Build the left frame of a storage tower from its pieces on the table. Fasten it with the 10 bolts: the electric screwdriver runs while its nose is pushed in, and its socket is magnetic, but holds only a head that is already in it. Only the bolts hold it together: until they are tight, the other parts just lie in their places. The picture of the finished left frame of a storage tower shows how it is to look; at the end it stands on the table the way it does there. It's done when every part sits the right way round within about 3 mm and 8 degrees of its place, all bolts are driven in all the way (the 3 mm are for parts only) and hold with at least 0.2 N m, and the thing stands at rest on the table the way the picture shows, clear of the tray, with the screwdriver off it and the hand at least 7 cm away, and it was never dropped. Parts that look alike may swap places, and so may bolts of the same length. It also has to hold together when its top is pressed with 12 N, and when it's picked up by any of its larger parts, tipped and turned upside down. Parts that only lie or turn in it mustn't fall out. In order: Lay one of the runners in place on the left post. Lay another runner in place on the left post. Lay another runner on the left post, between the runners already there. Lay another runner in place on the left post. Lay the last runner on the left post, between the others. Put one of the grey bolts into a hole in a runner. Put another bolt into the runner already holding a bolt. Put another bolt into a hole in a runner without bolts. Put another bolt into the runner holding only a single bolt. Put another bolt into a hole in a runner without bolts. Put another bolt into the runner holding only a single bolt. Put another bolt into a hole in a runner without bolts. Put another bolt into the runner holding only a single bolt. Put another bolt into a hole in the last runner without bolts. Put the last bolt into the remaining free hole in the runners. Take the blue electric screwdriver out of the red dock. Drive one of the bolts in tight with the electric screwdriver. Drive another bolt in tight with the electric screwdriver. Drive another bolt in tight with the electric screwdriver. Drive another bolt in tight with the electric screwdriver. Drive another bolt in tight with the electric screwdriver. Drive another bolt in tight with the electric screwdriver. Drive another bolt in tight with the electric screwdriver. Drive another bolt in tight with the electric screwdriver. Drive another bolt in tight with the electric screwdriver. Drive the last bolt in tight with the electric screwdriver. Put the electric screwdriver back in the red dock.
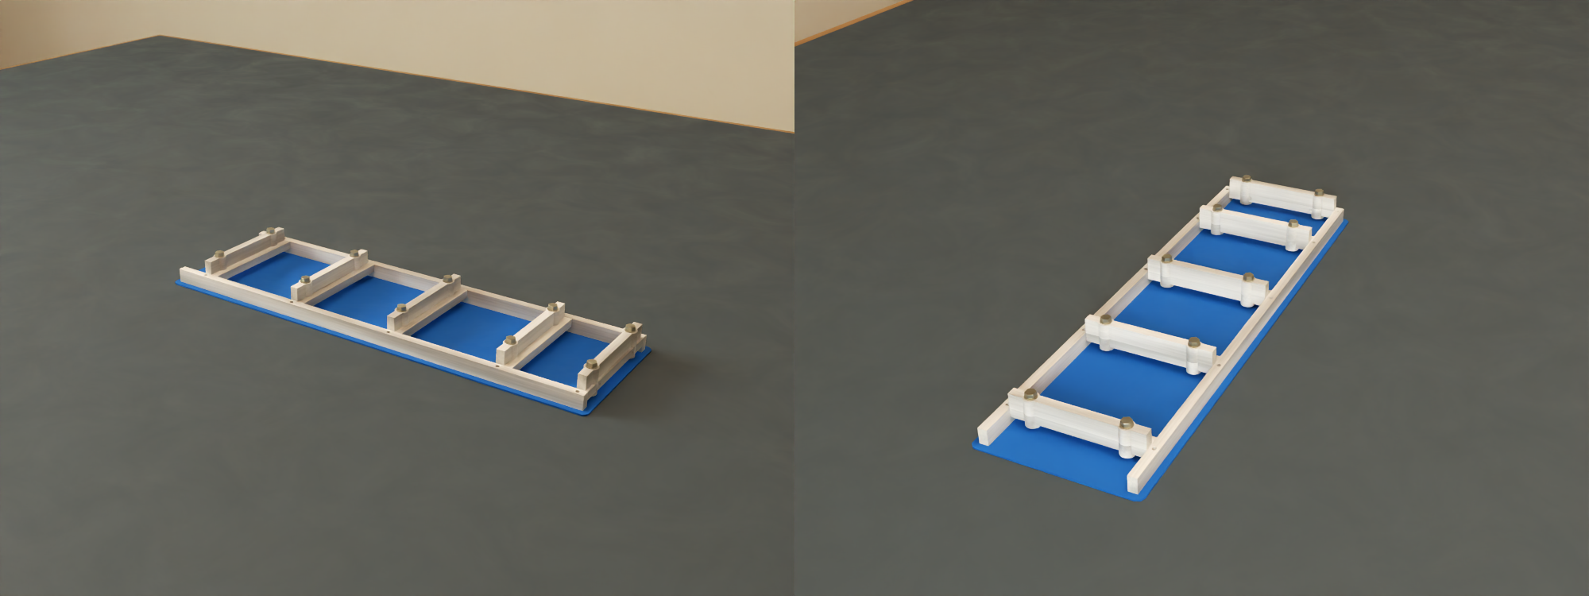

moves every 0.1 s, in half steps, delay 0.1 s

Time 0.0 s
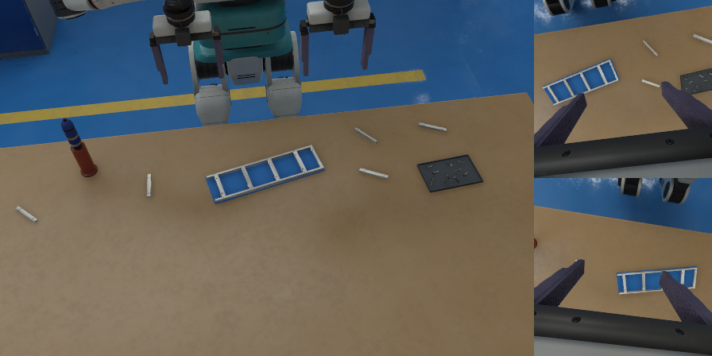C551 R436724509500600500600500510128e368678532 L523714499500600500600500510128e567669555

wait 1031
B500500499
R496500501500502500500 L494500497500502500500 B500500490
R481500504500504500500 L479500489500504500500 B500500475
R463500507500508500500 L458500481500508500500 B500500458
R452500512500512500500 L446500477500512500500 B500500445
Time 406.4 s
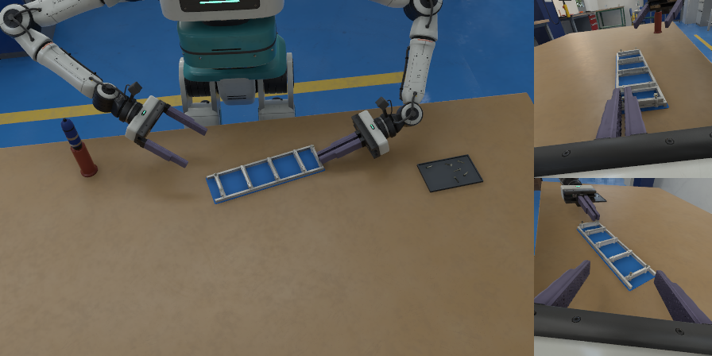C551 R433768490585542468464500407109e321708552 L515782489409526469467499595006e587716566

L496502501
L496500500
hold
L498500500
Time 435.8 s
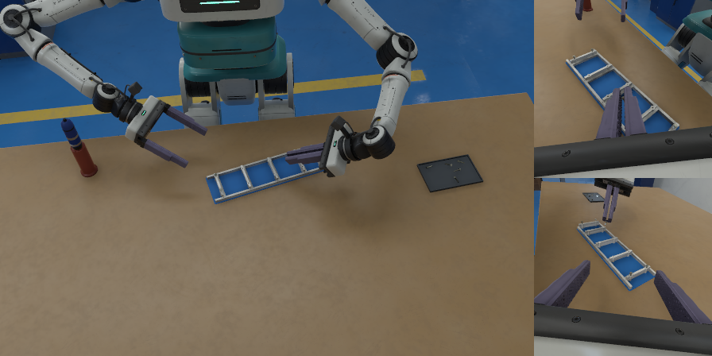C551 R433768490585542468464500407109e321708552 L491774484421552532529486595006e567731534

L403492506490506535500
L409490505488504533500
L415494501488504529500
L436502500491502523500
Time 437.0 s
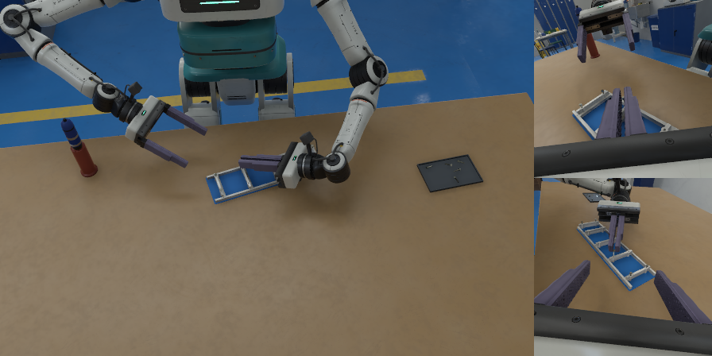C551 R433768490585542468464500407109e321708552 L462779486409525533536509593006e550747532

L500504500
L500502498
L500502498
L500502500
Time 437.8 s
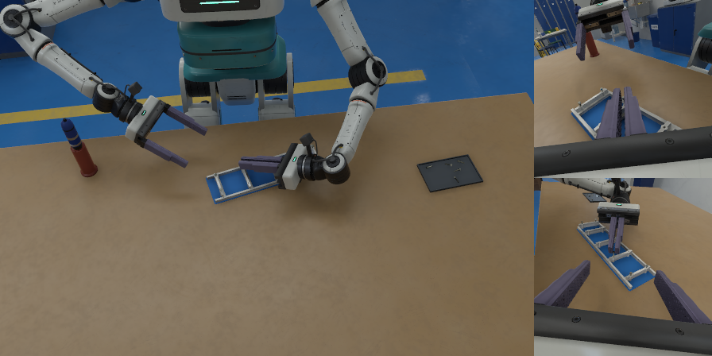C551 R433768490585542468464500407109e321708552 L462780486409525533536509593006e550747532

L498502498
hold
L502502500
hold
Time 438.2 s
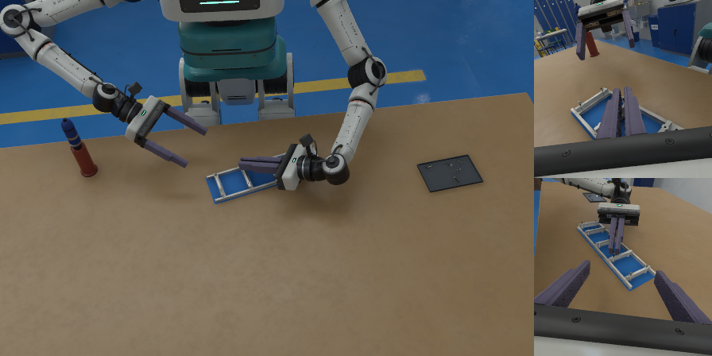C551 R433768490585542468464500407109e321708552 L462780486409525533536509593006e549748532

hold
hold
hold
hold
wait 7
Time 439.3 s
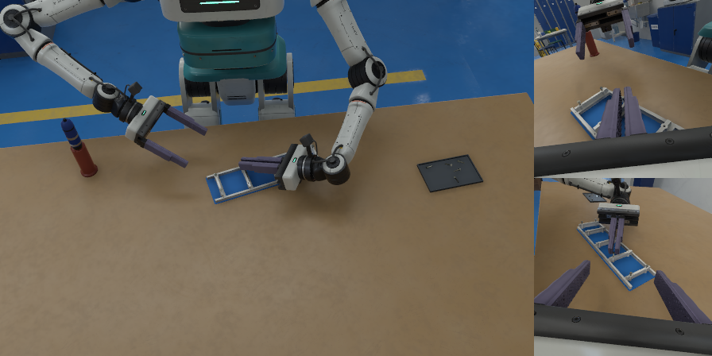C551 R433768490585542468464500407109e321708552 L462781486409525533536509593006e549748532

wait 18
L500502500
L500504500
L500506502
L500506502
L500508500
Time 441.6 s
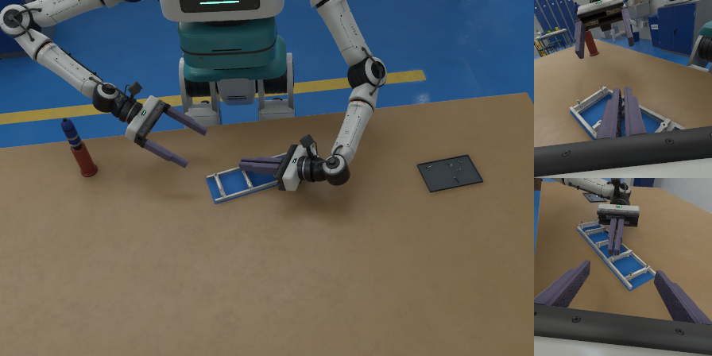C551 R433768490585542468464500407109e321708552 L462781486409525533536509593006e549748532

L500506498
L500504498
L502504500
L502504500
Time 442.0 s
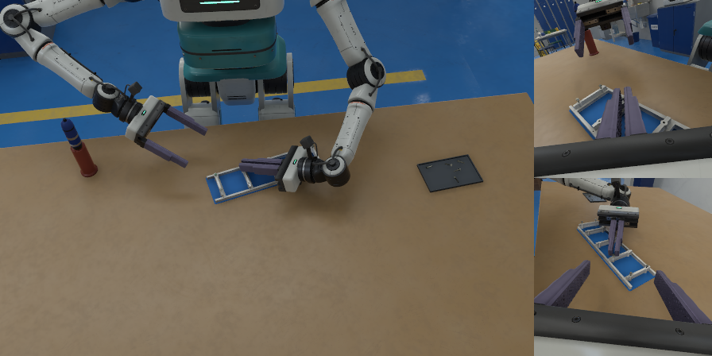C551 R433768490585542468464500407109e321708552 L462782486409525533536509593006e549748532

L500504500
L498504502
L498504500
hold
hold
L500502500
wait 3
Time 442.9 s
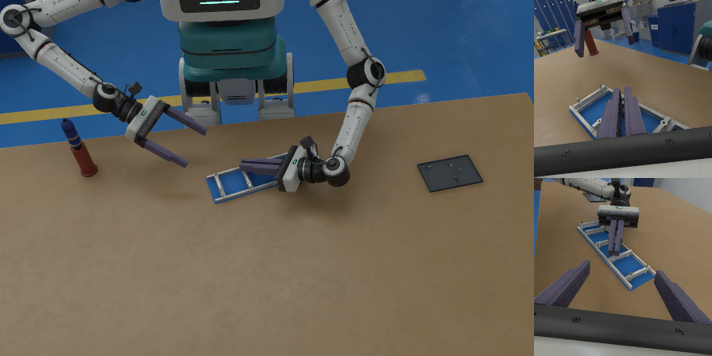C551 R433768490585542468464500407109e321708552 L462782486409525533536509593006e549748532

hold
hold
hold
hold
hold
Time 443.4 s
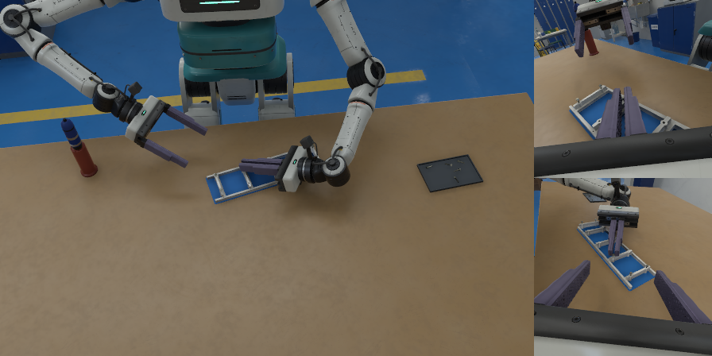C551 R433768490585542468464500407109e321708552 L462782486409525533536509593006e549748532

hold
hold
hold
hold
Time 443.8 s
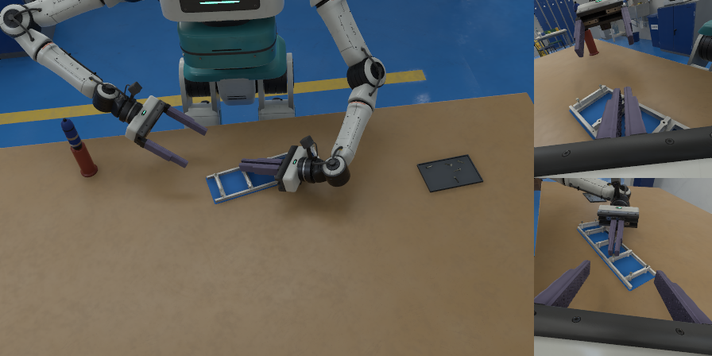C551 R433768490585542468464500407109e321708552 L462782486409525533536509593006e549748532

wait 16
L500502500500500500514
L500500500500500500508
hold
L498498500
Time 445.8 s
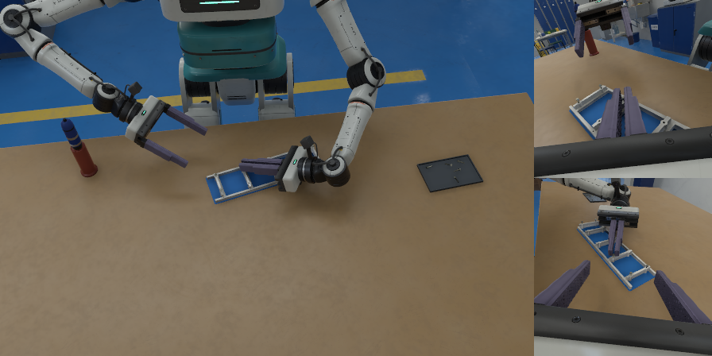C551 R433768490585542468464500407109e321708552 L462782486409525533536509593009e549748532

hold
hold
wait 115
L502498500
L504490499
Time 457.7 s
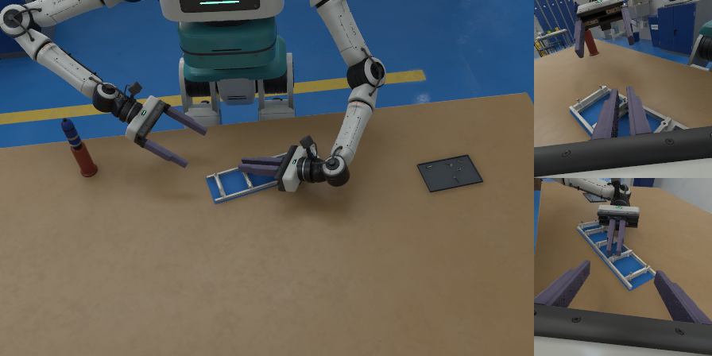C551 R433768490585542468464500407109e321708552 L462782486409525533536509593014e549748532

L508482497
L512470498500500498500
L518466498504498497500
L531478498511496491500
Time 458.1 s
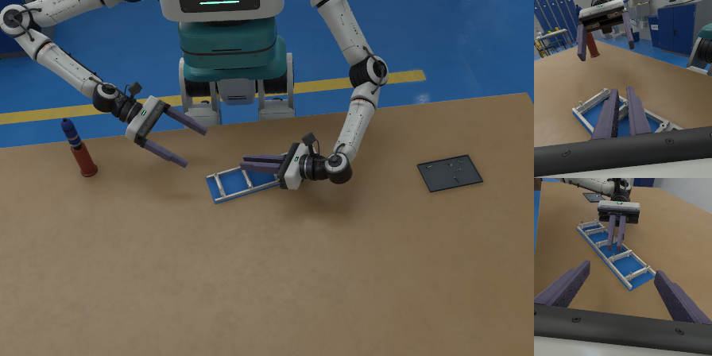C551 R433768490585542468464500407109e321708552 L463778485409526533536508593014e551747532

L546494500522492485500
L564502504535486474500
L578504506544482467500
L586502505547478464500
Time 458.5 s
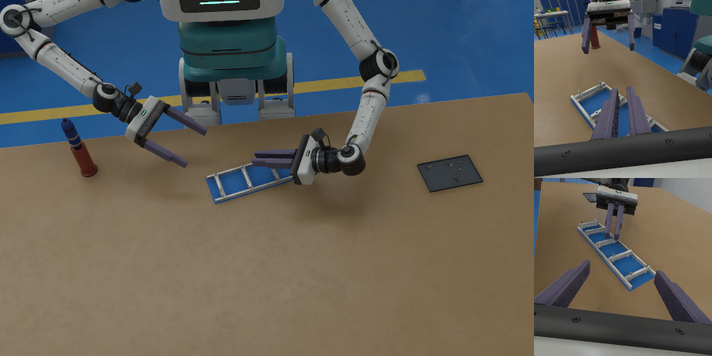C551 R433768490585542468464500407109e321708552 L473775485411532531529488595014e558742534

L590502505549474464500
L590504505549472464500
L588506505547470464500
L586506503547466464500
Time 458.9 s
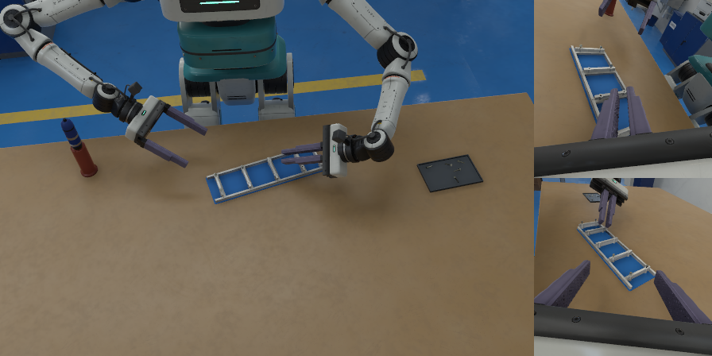C551 R433768490585542468464500407109e321708552 L495776486417548528497446584014e572731540

L586504503545464465500
L586502503545464465500
L587500501543462465500
L587500499540458467500
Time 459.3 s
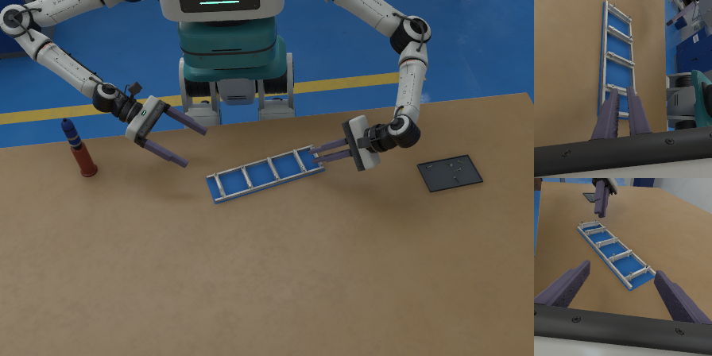C551 R433768490585542468464500407109e321708552 L515777487425561524459428556014e579722544

L585500499540456469500
L585504499538454469500
L585506501536454468500
L584506505534452468500
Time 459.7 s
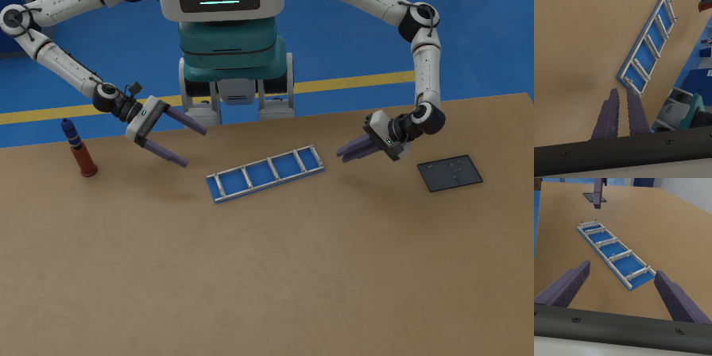C551 R433768490585542468464500407109e321708552 L531777486432571519432430520014e582717547

L582506502534450470503
L583508498532448472500
L581508496530446471500
L579506498528446471500
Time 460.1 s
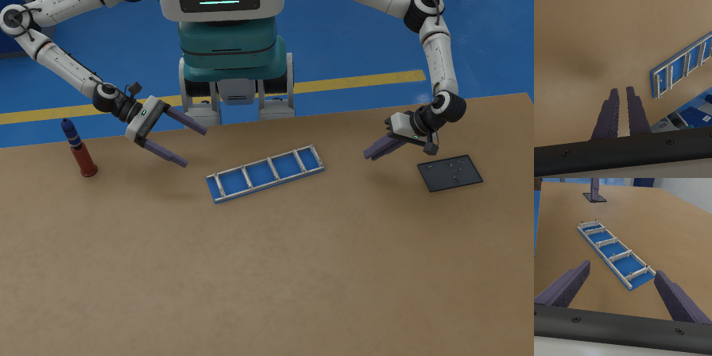C551 R433768490585542468464500407109e321708552 L550778486443581515419448475014e585712550

L579504498526444473496
L581504494521442474500
L583504494519442474495
L582502492519440476505
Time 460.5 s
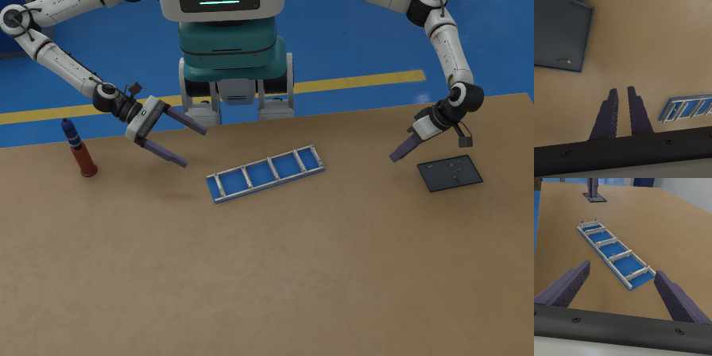C551 R433768490585542468464500407109e321708552 L568779485456589509431473433017e586709552

L582504490517440476500
L584508490515440476500
L584508492513438477500
L583510494511436479500e502488498
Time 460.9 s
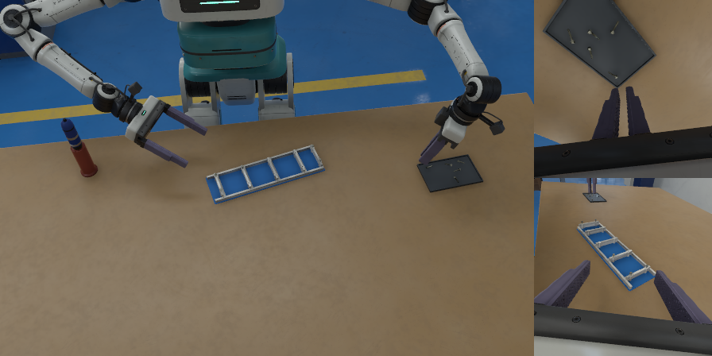C551 R433768490585542468464500407109e321708552 L586780483469595504466493406012e586707552

L583510494506438481500
L579508494504444482500
L567510494504454484500
L543516495501468490500
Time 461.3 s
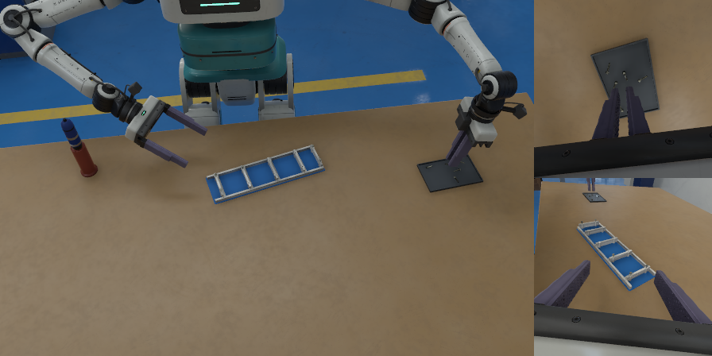C551 R433768490585542468464500407109e320709552 L604782482483598499512501401012e586706551

L522522499499482494500
L510522501
L504518502
L500512500
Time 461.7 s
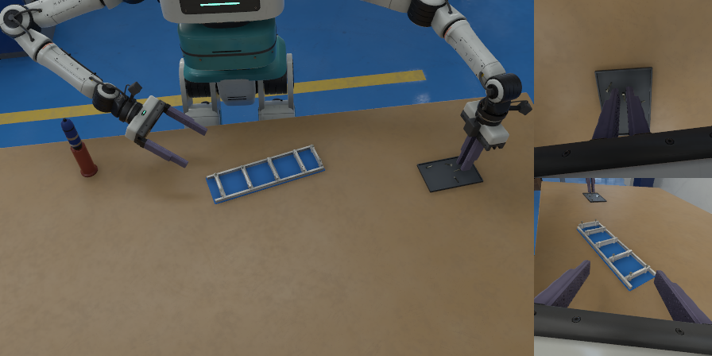C551 R433768490585542468464500407109e320709552 L611786481488599496528500404012e586707550

L500508500
L500506500
L500504500
L500504500
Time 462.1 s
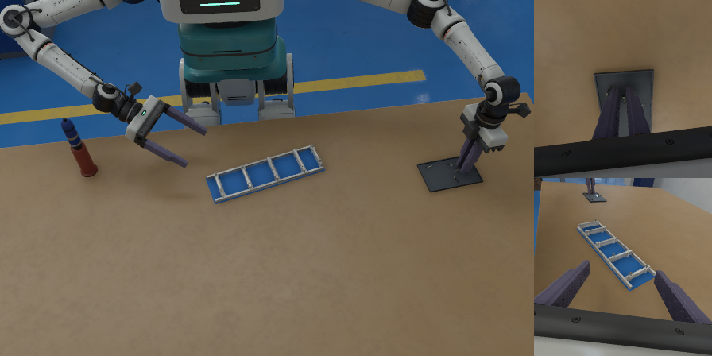C551 R433768490585542468464500407109e320709552 L611788481488599496527500404012e585708549

hold
hold
L500502500
hold
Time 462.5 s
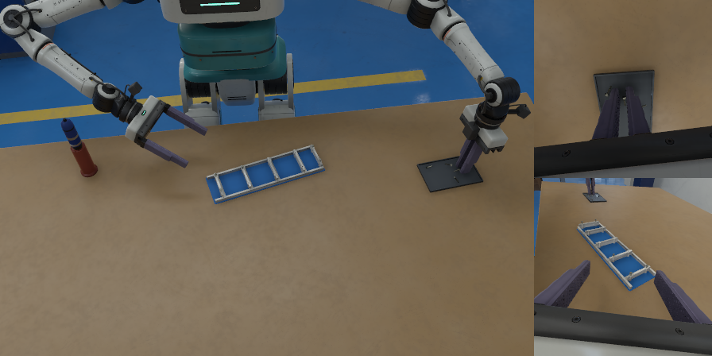C551 R433768490585542468464500407109e320709552 L611789481488599496527500404012e585708549

L500502500
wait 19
L500500500500500500488
hold
hold
hold
hold
hold
hold
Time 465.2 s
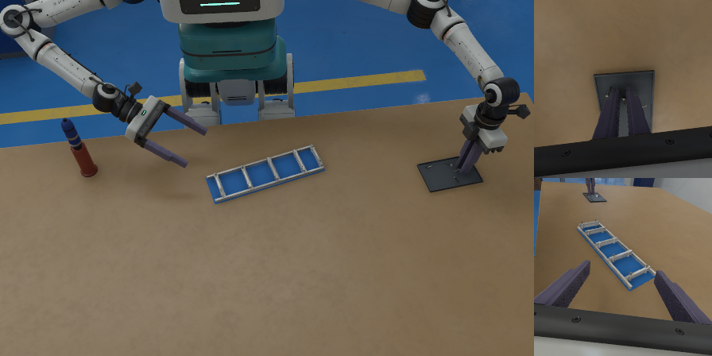C551 R433768490585542468464500407109e320709552 L611789481488599496527500404012e585708549

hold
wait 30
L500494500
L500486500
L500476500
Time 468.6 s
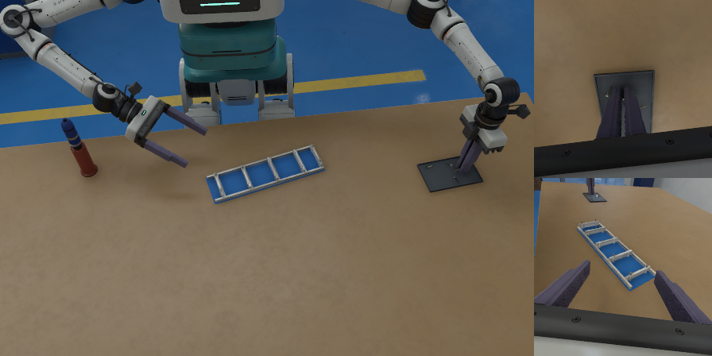C551 R433768490585542468464500407109e320709552 L611789481488599496527500404006e585708549

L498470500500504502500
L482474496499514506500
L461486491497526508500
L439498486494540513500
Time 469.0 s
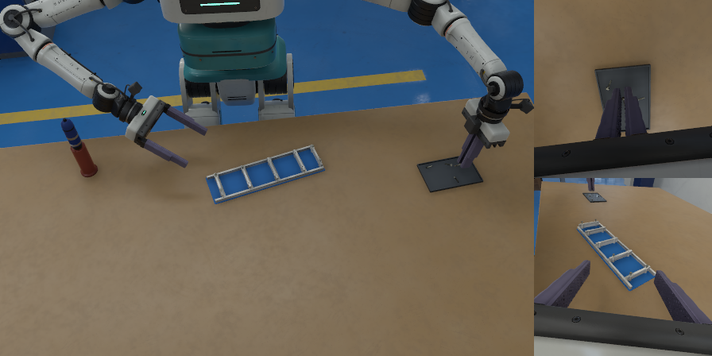C551 R433768490585542468464500407109e320709552 L609783481486599496523500403007e586706550

L425502485490554519500
L414500479485560520500
L406498476481562520500
L402498478479562520500
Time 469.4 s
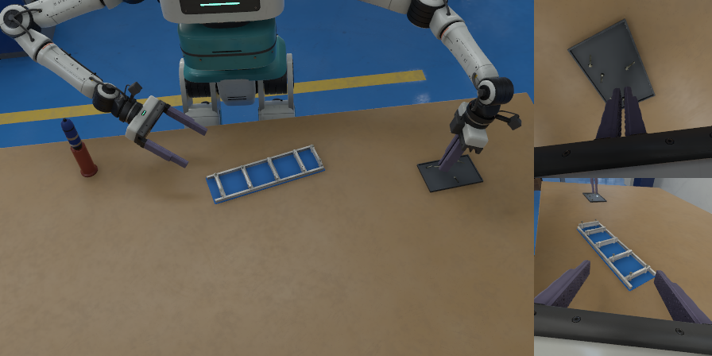C551 R433768490585542468464500407109e320709552 L594783477473596497485493401006e585708549

L405498482477560521500
L407498486475560523500
L401500488473558523500
L399498489471556521500
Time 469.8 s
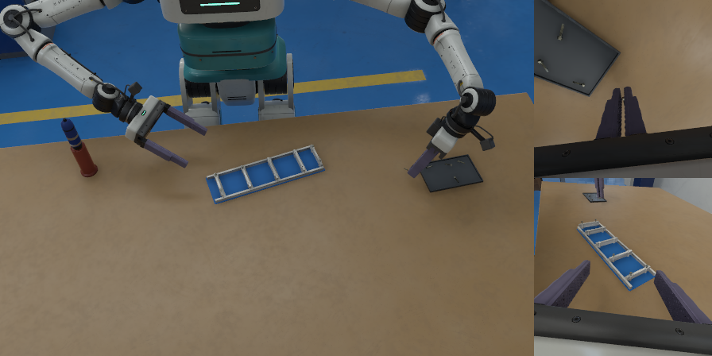C551 R433768490585542468464500407109e320709552 L572782474457590498445472421006e584711547

L401494490467556520500
L400492492465554522500
L397492489463552524500
L396490491459550523500
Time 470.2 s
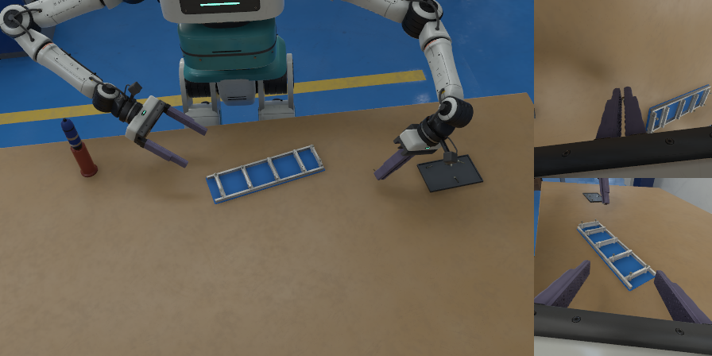C551 R433768490585542468464500407109e320709552 L547781471440580499425444466006e582716546

L394490493457550521500
L396490495457548521500
L400486493455544523500
L404486496453542522500e487522492
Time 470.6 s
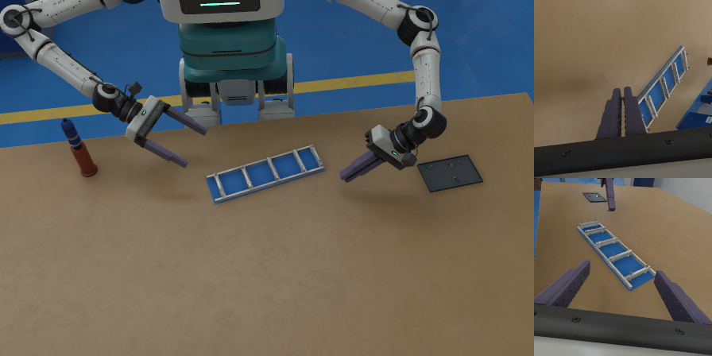C551 R433768490585542468464500407109e320709552 L526779470429570500430429509006e580720544

L405484500451540522500
L407484500449538522500
L411486501447536524500
L411486501445534523500
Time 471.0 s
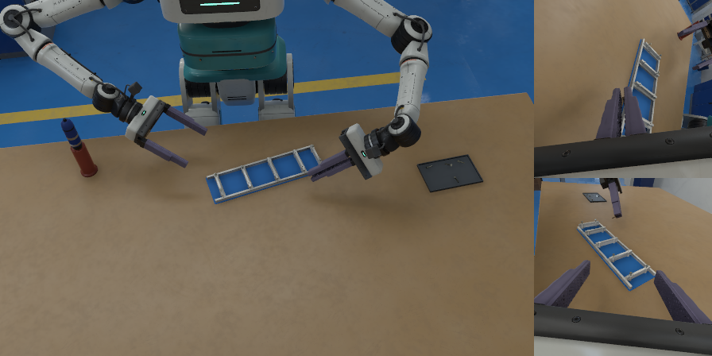C551 R433768490585542468464500407109e320709552 L505776470418557500452431555006e577726542

L413488503443532523500
L413488503443530523500
L413488501441526521500
L415490503443522521500
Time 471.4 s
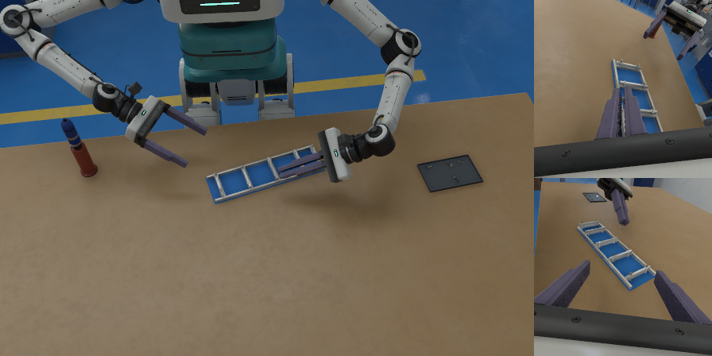C551 R433768490585542468464500407109e320709552 L486774471409541501481456588006e570735541

L421494506445520521500
L439502506456516517500
L459510503470508510500
L477518503483504506500
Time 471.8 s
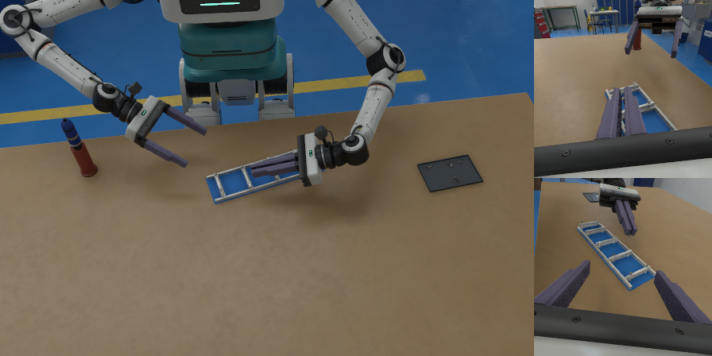C551 R433768490585542468464500407109e320709552 L469772472404527502500493600006e562745540

L492522501
L498520500
L500516500
L502512500
